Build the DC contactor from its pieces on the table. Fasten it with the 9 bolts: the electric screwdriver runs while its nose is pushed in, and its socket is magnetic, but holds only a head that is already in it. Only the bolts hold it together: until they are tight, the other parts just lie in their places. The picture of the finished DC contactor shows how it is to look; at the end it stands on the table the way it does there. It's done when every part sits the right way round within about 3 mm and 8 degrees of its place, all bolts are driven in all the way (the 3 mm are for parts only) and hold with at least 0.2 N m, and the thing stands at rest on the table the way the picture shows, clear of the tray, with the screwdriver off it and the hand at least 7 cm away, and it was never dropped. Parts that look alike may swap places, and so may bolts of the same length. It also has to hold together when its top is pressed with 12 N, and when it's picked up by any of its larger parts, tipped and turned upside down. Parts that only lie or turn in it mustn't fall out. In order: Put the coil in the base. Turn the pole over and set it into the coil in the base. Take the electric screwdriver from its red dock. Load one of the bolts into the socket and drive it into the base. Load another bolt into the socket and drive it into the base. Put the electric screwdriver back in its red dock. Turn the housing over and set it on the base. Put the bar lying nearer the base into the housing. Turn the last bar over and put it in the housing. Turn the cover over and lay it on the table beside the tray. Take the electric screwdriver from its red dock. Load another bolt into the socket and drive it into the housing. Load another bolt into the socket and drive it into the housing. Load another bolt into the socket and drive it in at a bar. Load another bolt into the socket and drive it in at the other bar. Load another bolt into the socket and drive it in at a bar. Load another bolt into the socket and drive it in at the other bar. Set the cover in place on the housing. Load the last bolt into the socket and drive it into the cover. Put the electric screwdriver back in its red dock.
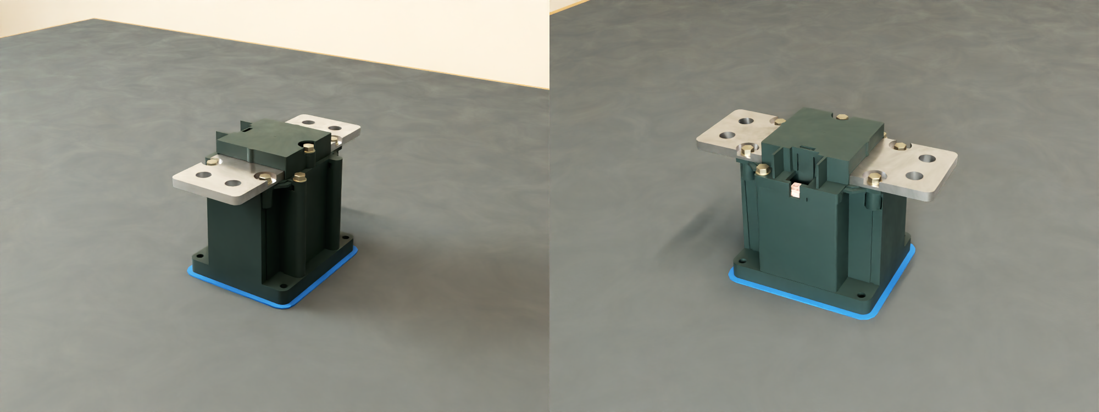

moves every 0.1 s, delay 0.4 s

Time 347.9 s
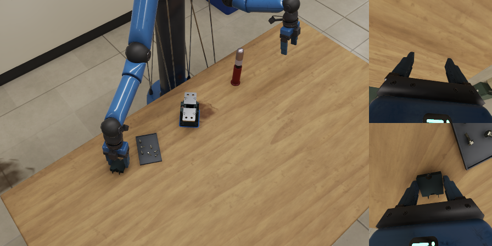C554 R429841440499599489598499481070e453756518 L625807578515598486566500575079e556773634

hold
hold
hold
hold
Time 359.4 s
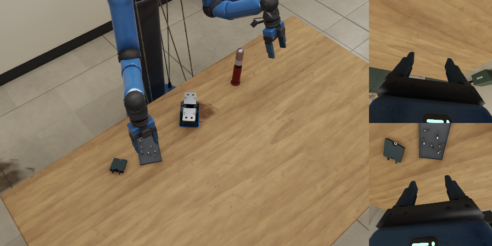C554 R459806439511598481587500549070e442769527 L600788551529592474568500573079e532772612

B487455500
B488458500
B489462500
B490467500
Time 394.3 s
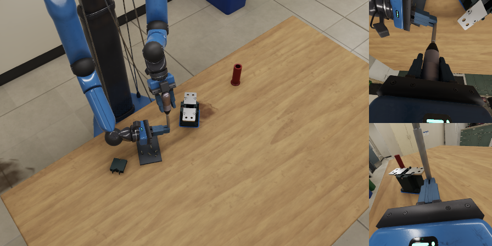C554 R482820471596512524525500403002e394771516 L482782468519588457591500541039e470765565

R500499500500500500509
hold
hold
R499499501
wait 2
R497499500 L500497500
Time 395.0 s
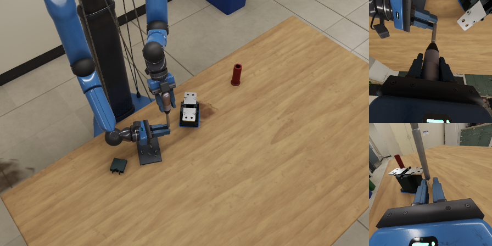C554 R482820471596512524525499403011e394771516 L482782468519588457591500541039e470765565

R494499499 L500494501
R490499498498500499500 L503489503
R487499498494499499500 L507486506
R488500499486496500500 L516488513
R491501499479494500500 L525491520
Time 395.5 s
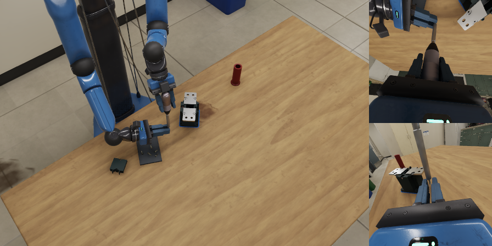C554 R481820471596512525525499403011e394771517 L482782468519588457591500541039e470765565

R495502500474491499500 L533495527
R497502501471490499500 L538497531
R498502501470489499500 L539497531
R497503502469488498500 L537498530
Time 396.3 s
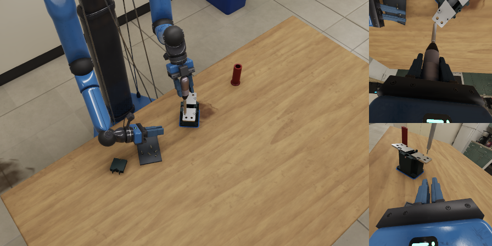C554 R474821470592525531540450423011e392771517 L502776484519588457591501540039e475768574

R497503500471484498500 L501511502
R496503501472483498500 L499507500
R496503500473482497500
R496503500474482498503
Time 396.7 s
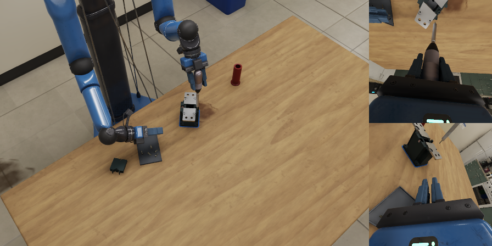C554 R473823470586538535550421463011e393771517 L514779492519588457591500541039e477770580

R496502499474481498500 L500499501
R496503500474480498500
R496503500475479498500
R496503500475479498503
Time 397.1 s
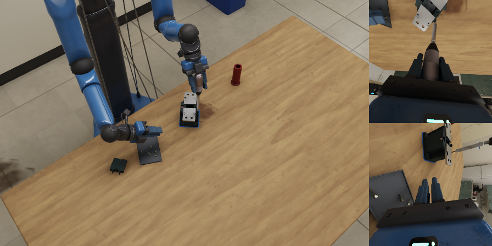C554 R472824470578551536549414514011e393771517 L514783492519588457591500541039e477771582

R496503499476478498495
R496503499477477499500
R496502499477477499500
R496502500478476499504
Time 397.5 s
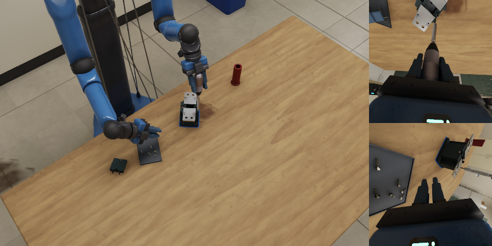C554 R470825469568563536535428560014e394771517 L514783493519588457591500541039e477771582

R496502500479475500500
R496502499480474500500
R496502499481473500500
R496502498482473501500
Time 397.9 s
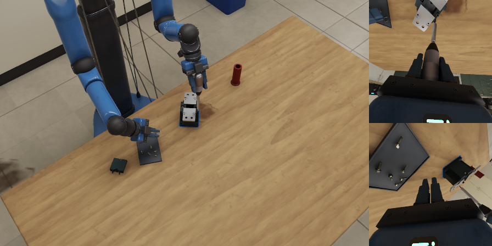C554 R468827469558575533507456589008e395771518 L514783493519588457591500541039e477771582

R496502498482473501500
R495502498483472502500
R495502499484472503500
R496502499485471503500
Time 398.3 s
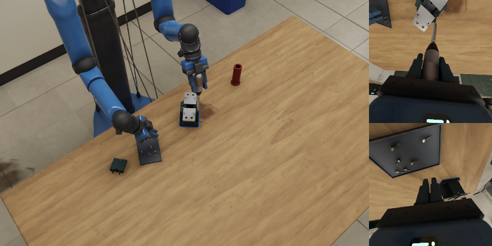C554 R467828468545584529469485594008e396771518 L514783493519588457591500541039e477771582

R495502499486470503500
R495502498487471504500
R495502498488471505500
R496501499489469505503
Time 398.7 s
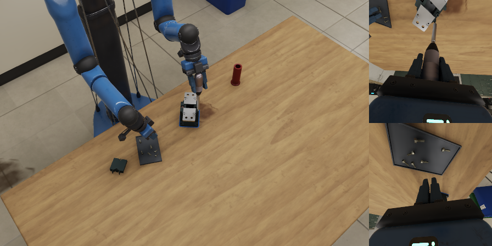C554 R465829468532592522432506573008e397771518 L514783493519588457591500541039e477771582

R496501499491469506503
R495502499492470507503
R495505498493474506503
R496508498494479505497
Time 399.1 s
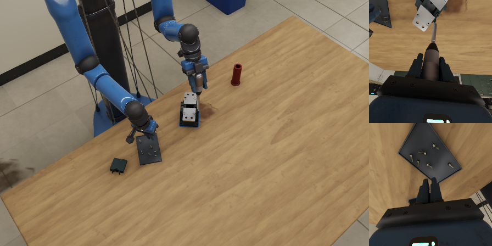C554 R463830467517598514406512533008e399771518 L514783493519588457591500541039e477771582

R498513499497486503500
R499515500499493502500
R499513500499498501504
R499509500
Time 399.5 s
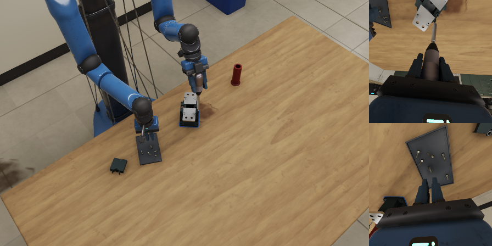C554 R461831466503600505401504487012e401770518 L514783493519588457591500541039e477771582

hold
hold
R500500500
hold
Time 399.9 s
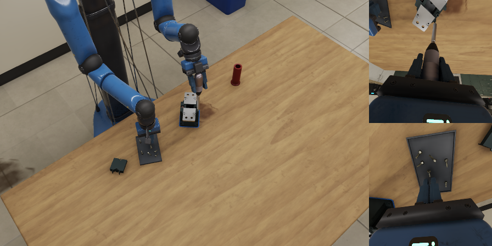C554 R460837466499600502404499473006e402770518 L514783493519588457591500541039e477771582

hold
hold
hold
R500499501
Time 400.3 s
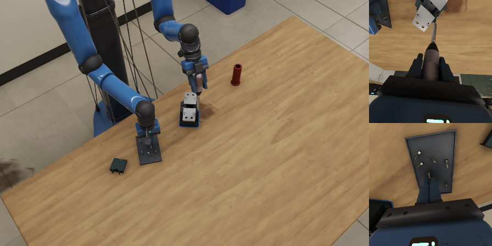C554 R460838466499600502404500473006e402770518 L514783493519588457591500541039e477771582

hold
hold
hold
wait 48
R500500499
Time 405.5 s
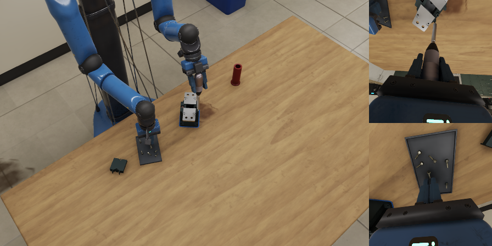C554 R460838466499600502404500473006e402770518 L514783493519588457591500541039e477771582

R500501498 L499499500
R500502498500501500500 L498499500
R500503498500502500500 L498499500
R500504498500502500500
R500504499
R500504500 L500500500
R500504500 L500501500
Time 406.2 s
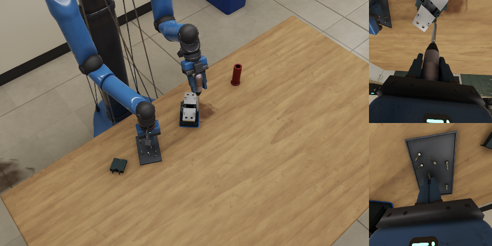C554 R461839465499600502403500474006e402770518 L514783492519588457591500541039e477771582

R500503499 L500501500
R500501498 L499501501
R500500498 L499501501
R501499498
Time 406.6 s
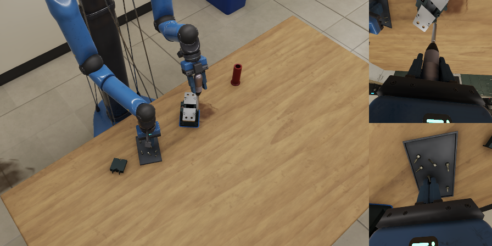C554 R461841465499600502403499476006e403770517 L514784492519588457591500541039e476771582

R501499499500500500494 L500500500
hold
hold
L499499501
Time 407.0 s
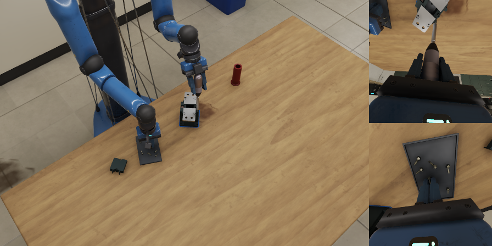C554 R461842464499600502403500476006e403770516 L513785492519588457591500541039e476771583

hold
hold
hold
hold
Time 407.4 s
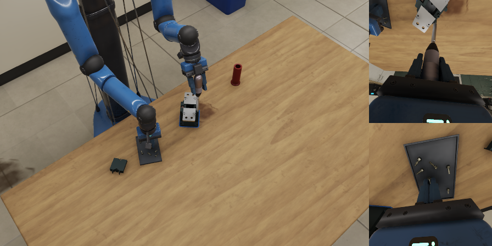C554 R461842464499600502403500476003e404769516 L514785492519588457591500541039e476771583

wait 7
L499500500
L499502500
L499503500
L500504501500500501500
L500503501
L500503501
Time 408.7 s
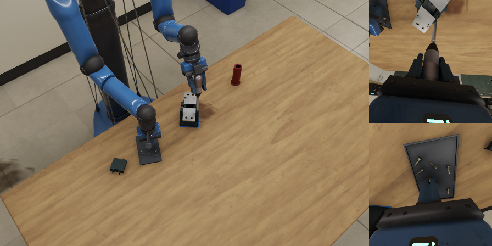C554 R461842464499600502403500476003e404770516 L513785492519588457591500541039e476771583

L499505500
L500505500
L500505500
L500506501
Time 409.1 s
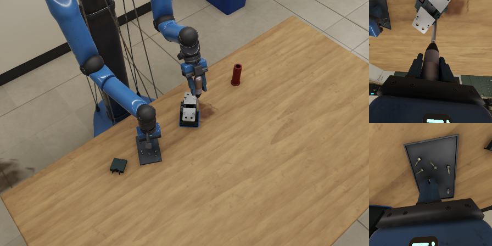C554 R461842464499600502403500476003e404769516 L513787492519588457591500541039e476771584

hold
hold
L500505500
hold
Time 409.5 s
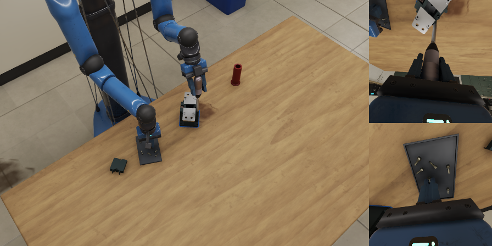C554 R461842464499600502403500476003e404769516 L513787492519588457591500541039e476771584

L499505500
hold
hold
hold
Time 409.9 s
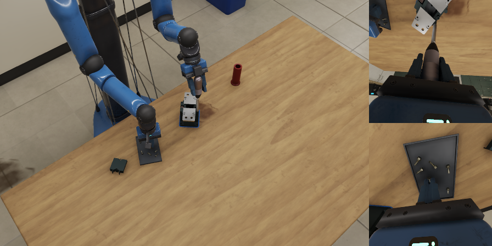C554 R461842464499600502403500476003e404769516 L513788493519588456591500541039e476771584

L500505501
hold
hold
hold
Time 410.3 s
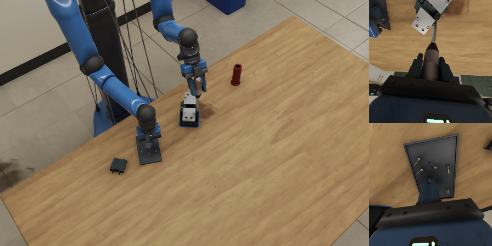C554 R461842464499600502403500476003e404769516 L513788492519588457591500541039e476771584

L499505500
hold
hold
L500505501
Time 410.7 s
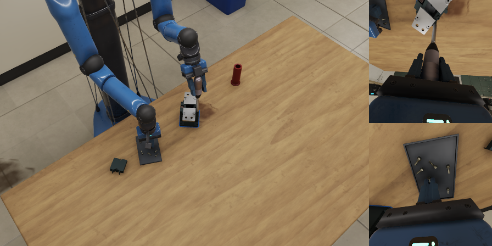C554 R461842464499600502403500476003e404770516 L513788493519588456591500541039e476771585

hold
hold
hold
hold
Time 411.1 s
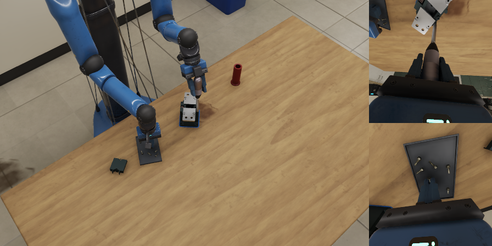C554 R461842464499600502403500476003e404770516 L513788492519588457591500541039e476771585

hold
L499505501
hold
L500505500
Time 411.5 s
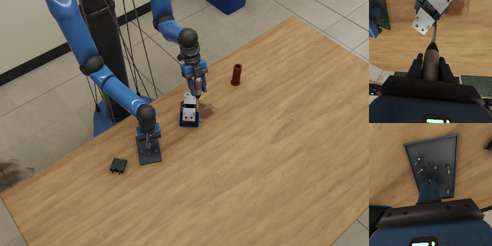C554 R461842464499600502403500476003e404770516 L513788493519588456591500541039e476771585

hold
hold
hold
L499504501
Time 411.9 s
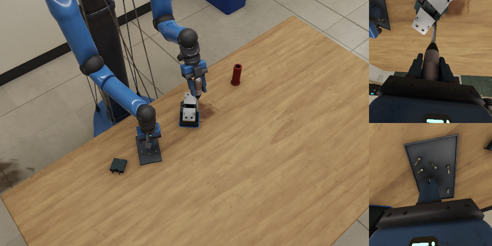C554 R461842464499600502403500476003e404769516 L513789493519588456591500541039e475771585

hold
L499505501
L500505501
hold
